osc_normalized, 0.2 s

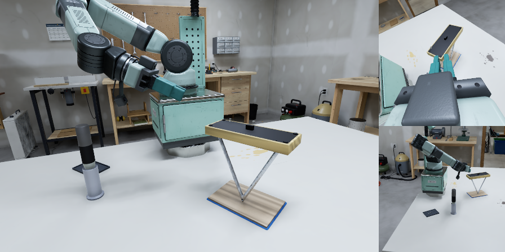R 317 -116 291, 36 82 -45, 91 -41 0, 12. Camera 816 -258 370, -91 30 -30, 33 94 -4

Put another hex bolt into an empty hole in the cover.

[-0.105, -0.278, 0.004, -0.118, 0.066, -0.170, 0.74]
